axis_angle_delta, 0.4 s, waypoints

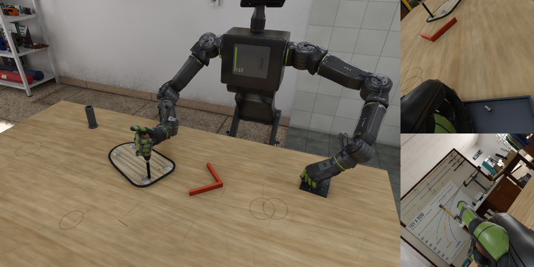R 708 -186 198, 81 58 7, 57 -81 14, 0, tips 67 94 80, 21 36 72, 5 31 63, -11 30 66, -29 44 74. L 438 349 -3, -14 -5 -99, -34 94 0, 0, tips 18 -40 104, 19 -54 106, 7 -44 63, -10 -41 57, -22 -41 51. Base. Camera 1330 255 728, -78 -32 -54, -38 93 0

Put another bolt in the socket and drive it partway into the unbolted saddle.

right position: 0.0 0.0 0.0; rotation: -0.66 0.75 -0.03 0.4; thumb: -0.3 0.1 0.1; index: 0.0 0.1 -0.3; middle: -0.1 0.2 -0.3; ring: 0.0 0.2 -0.5; little: 0.0 0.0 -0.2
left position: 0.0 0.0 -0.1; thumb: 0.0 -0.3 0.0; index: 0.0 0.2 0.0; middle: 0.0 0.0 0.0; ring: -0.1 -0.2 -0.1; little: 0.0 0.0 0.0
base: 0.0 0.0 0.0
